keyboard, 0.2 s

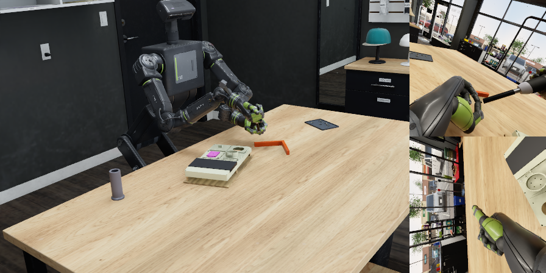R 226 513 1808, 97 -13 -21, -7 67 -74, 0, tips 66 95 80, 22 34 71, 5 29 65, -11 29 65, -28 40 72. L 201 664 1954, 20 42 -89, -98 16 -14, 0, tips 18 -39 105, 19 -52 108, 7 -44 68, -10 -42 60, -22 -40 54. Base. Camera 731, -2 32 95, 100 6 0

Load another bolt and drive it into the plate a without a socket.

L> r1 s1
